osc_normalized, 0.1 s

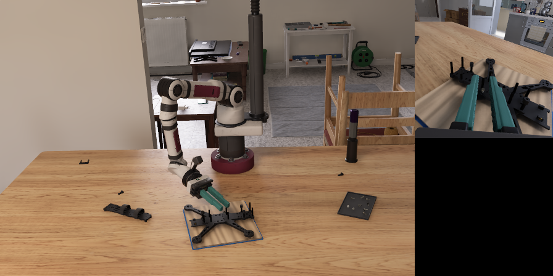R 389 -16 47, 69 68 -24, 70 -71 2, 18. Camera 1703 94 830, -92 -10 -38, -9 99 -6

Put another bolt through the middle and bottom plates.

[0.000, 0.000, 0.027, 0.000, 0.000, 0.000, 0.75]
